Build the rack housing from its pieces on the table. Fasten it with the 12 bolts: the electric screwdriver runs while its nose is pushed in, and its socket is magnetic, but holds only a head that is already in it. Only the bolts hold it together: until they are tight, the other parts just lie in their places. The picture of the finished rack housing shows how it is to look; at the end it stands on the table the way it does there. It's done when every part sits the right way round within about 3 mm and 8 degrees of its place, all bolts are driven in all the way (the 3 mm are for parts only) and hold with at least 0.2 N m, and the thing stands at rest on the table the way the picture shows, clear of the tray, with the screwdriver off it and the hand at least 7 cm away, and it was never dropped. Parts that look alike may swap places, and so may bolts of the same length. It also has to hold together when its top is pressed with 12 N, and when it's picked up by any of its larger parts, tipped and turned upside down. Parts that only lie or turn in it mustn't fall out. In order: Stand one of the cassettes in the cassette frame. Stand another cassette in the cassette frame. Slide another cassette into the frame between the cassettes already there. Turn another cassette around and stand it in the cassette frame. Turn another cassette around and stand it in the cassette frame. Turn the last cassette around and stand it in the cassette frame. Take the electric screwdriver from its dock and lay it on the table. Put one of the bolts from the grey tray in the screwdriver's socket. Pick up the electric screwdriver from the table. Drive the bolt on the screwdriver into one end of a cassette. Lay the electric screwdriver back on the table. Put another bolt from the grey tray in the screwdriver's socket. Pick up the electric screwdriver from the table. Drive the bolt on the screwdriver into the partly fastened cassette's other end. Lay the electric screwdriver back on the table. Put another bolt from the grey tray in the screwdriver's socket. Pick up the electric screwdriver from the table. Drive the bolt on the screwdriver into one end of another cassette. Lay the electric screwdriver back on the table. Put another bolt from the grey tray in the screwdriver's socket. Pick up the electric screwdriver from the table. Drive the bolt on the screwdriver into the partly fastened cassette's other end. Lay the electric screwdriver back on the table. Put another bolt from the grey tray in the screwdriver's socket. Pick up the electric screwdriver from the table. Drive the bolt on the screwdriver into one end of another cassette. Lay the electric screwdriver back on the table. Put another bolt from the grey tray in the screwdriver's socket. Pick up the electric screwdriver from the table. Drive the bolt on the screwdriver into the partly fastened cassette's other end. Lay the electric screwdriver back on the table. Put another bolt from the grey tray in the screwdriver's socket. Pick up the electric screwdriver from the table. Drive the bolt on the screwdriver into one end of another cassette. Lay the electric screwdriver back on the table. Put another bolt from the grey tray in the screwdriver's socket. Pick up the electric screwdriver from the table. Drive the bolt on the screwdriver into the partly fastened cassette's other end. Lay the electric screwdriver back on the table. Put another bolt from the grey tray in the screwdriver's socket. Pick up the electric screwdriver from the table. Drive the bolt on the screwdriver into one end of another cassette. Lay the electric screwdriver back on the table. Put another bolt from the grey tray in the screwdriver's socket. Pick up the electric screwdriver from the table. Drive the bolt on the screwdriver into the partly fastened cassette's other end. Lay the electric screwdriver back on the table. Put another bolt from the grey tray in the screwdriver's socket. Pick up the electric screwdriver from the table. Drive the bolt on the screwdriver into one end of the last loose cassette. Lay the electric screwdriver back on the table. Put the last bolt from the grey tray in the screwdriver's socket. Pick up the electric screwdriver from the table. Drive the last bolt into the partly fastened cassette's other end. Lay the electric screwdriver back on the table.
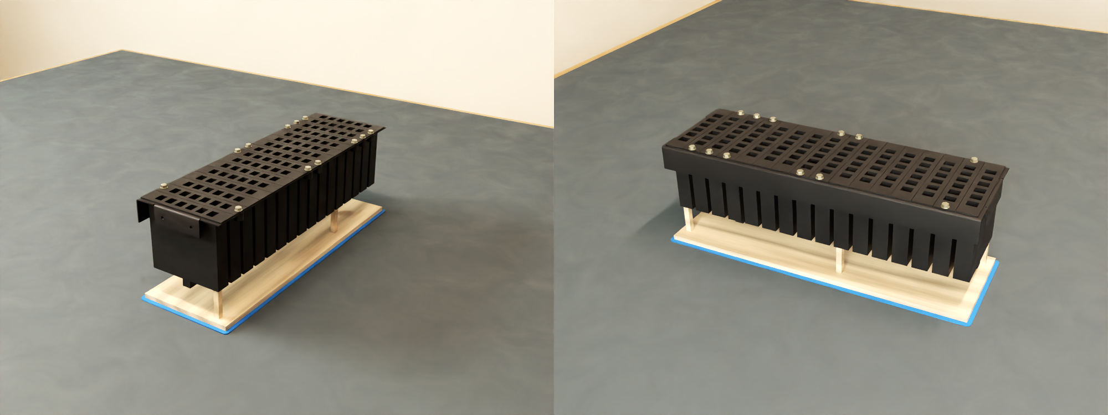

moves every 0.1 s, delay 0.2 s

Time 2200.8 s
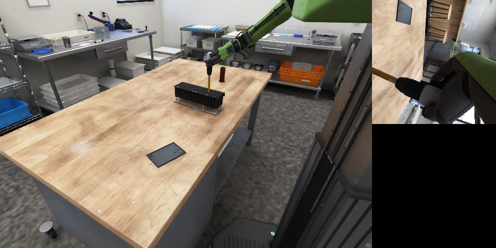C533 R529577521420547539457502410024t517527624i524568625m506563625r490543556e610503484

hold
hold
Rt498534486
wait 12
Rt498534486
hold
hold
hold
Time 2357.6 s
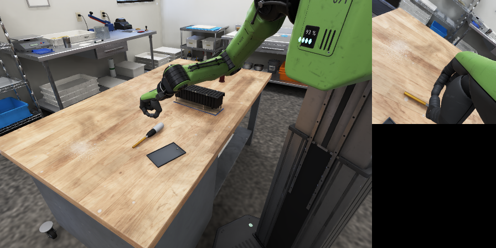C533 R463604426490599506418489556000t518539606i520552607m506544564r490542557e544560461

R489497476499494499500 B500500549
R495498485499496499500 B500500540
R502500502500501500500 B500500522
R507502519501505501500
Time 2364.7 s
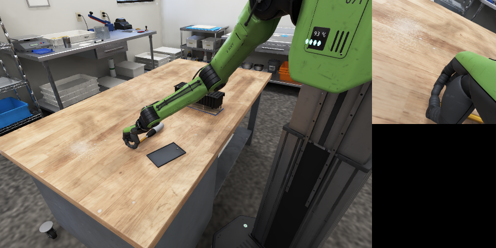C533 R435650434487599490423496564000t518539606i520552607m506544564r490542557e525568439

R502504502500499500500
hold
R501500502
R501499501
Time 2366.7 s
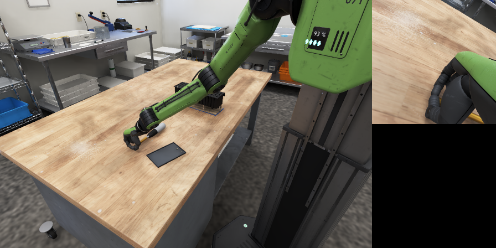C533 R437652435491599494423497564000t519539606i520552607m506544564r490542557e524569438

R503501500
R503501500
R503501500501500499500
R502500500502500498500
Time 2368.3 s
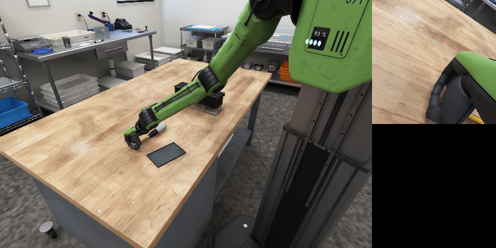C533 R437652436494600496423498564000t518539606i519551608m506544564r490542557e524570437

R500501503
R500501503
R500501503501500499500
R501500502502500498500
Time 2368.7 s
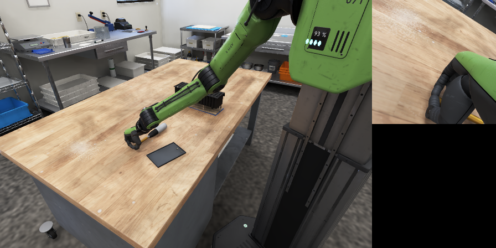C533 R437652437492600495423497564000t518538606i519551607m506544564r490542557e524569438

R502500500502500498500
hold
R502500500t499503498
R501500499
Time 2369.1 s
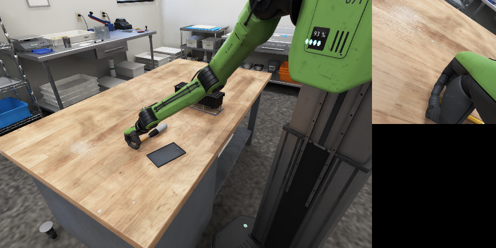C533 R437652437495600497423498564000t518539606i519551607m506544564r490542557e524569437

R499500498499500501500
R497500496
R496500494499499501500
R496500495
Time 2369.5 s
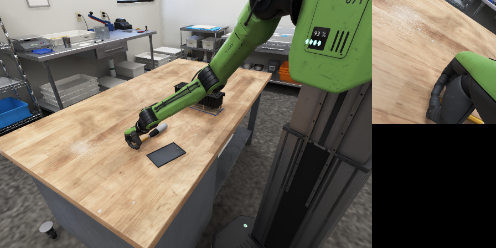C533 R437652437494600497423498564000t517539606i519551607m506544564r490542557e524569437

R498500498500500500500t501503499i501497499
Ri501497498
hold
Rt501503499i500497498
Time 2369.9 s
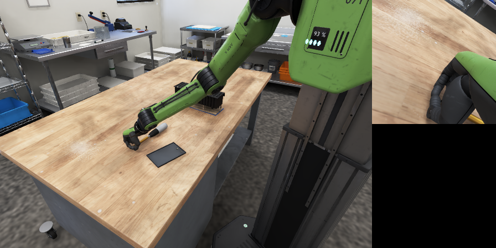C533 R436652435494600496422498563000t517539605i520550607m506544564r490542557e523570436

hold
hold
R500499500i500499499
R500496500500501501500t500499500i499504500m500499503r500499503
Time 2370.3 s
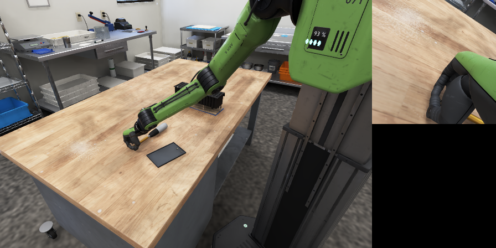C533 R436652435494600496422498563000t517540606i520550607m506544564r490542557e523570436

R501492501500501502500t500494501i499510501m500499508r500498507
R503488503500501503500t500491502i498512501m500500505r500498507
R504487505500501503500m500500503r500499506
R505488506500501503500t500496500m500500502
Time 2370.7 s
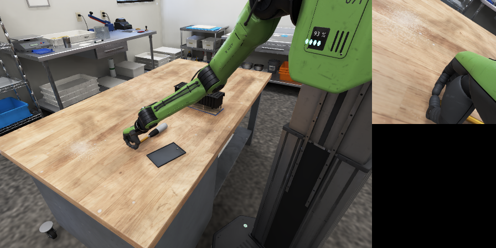C533 R436650436492600496423497564000t517537606i519556607m507543570r490540562e524569437

R505489508t500499499m500499503
R506492509500500502500m500500502
R506493509500499502500m500500502
R506495508500499502500
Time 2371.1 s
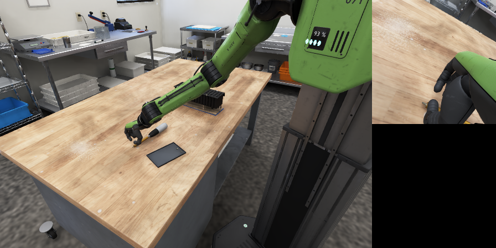C533 R438645439488599496424493565007t517531606i518563608m507543573r490540566e527566444

R505495506500499502500
R504497504500499501500
R502498502
hold
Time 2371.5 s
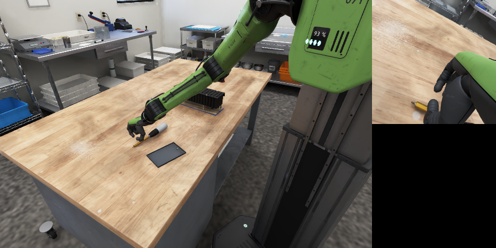C533 R441642442485599496423492564007t517531606i518563608m507543574r490540566e529563449

hold
hold
hold
hold
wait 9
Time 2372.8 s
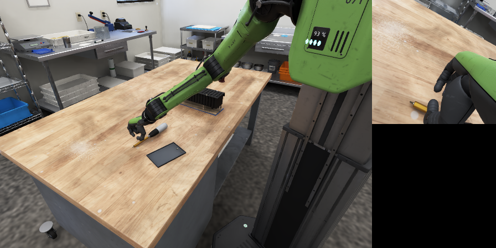C533 R441642443485599496423491563007t517531606i518563608m507543574r490540566e530562450

hold
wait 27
Rt500498504i500502503m499501503
Rt500487513i498516514m499503518
Rt500474518i502531518m498522541
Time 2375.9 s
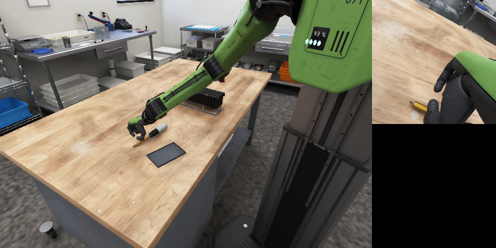C533 R441642443485599496423491563007t517531606i518563608m507543574r490540566e530562450

Rt498463512i506537511m498547546
Rt500472504m501558530
Rt498484499i505511498m502535510
Rt499493499m502520500
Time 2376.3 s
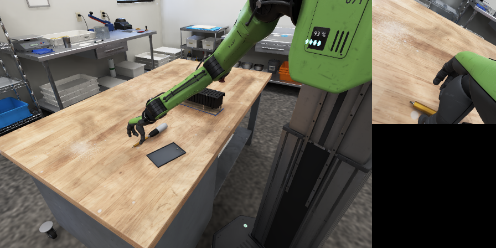C533 R441642443485599496423491563059t517505625i519595626m504563616r490540566e530562450

hold
hold
hold
hold
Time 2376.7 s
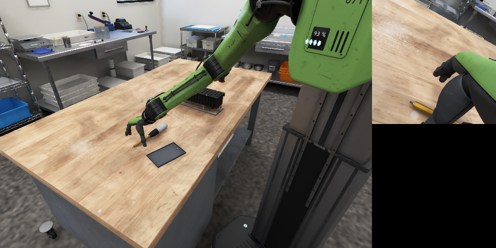C533 R441642443485599496423491563096t515488623i524606624m506604626r490540566e530562450

hold
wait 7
R501499501t499508501i500497501m500497500
R501493507499500502500t499516501i500488501m500489500
R502486514498499505500t500515501m500489500
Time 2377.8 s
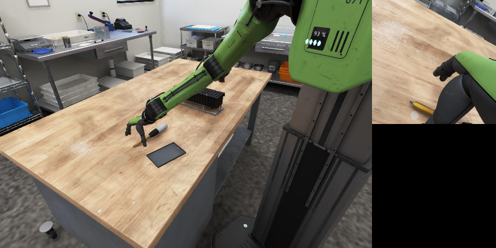C533 R441642443485599496423491563096t515488623i524606624m506606626r490540566e530562450

R504478517496497507500t500512500i500489500m500489500
R506472517493496507500t500511500i500490500m500489500
R508474509492495504500t500507500i500489500m500488500
R510481501492495501500t500503500i500501500m500497500
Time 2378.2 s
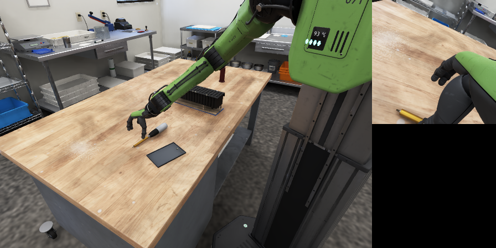C533 R442635448478597491422488562071t515506624i524591626m506593626r490540566e531554458

R509488496493496499500t500507500i500501500m500500499r500500499
R507492495495497499500t500510500i500499500m500500499r500500497
R505496497
Rt500505499i500497500m500497500r500500497
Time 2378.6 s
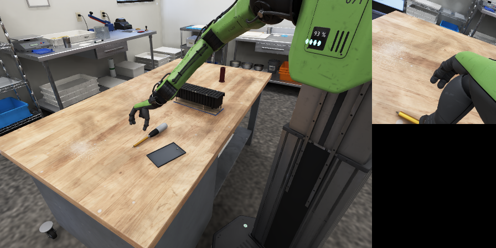C533 R445627448477595479418493557057t515514624i524587626m506586625r490540566e528537468

Ri500496499m500496500r500500497
Rt500492500i500496500m500496501r500500503
hold
R501500502500500500500i500499500 B500500495
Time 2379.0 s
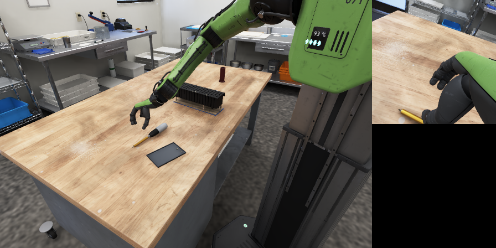C533 R446627448478595478418494557046t515521624i524582625m506582625r490540562e527534469

R504500508500501499500t500498500 B500500481
R509501519500504498500 B500500463
R513502527500507497500 B500500452
R513502524500506498500 B500500453
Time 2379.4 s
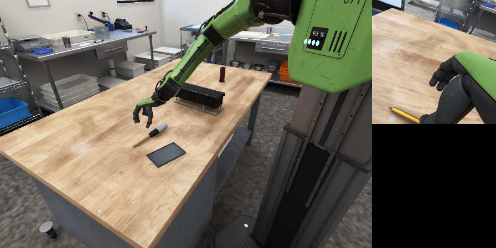C533 R450627455478595479421495561052t515513624i524580625m506581626r490540566e529533471

R506501510 B500500466
R494498491500498501500 B500500485
R485497477500494502500
R484498474501494502500
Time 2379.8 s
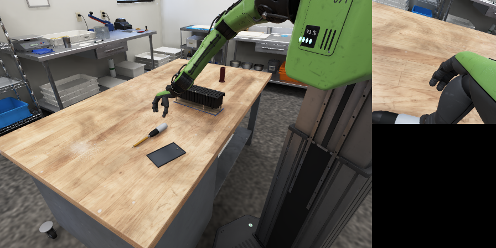C533 R466628478477596482433497574052t515514624i524580625m506581626r490540566e542528480

R490499482501496502500
R496499492500498501500
R498500497
R499500499
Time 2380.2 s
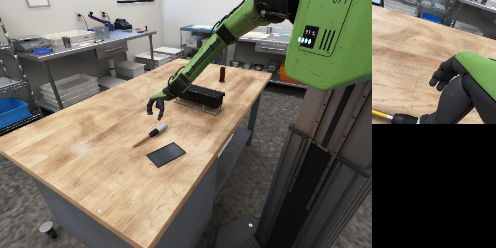C533 R460627469475595482428495569052t515514624i524580625m506581626r490540566e543534478

hold
hold
hold
hold
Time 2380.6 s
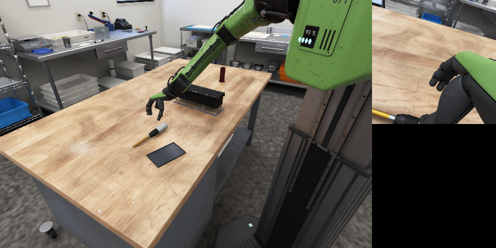C533 R460627469475595481428495569052t515514624i524580625m506581626r490540566e543534478

hold
hold
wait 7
R503505500498499500500
R506511500496498500500
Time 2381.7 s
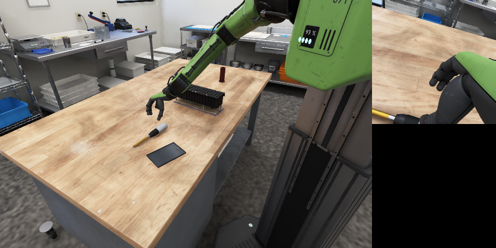C533 R460627469475595481428495569052t515514624i524580625m506581626r490540566e543534478

R509516499494497500500
R511518498493497500500
R510516499494498500500
R508511500495498500500
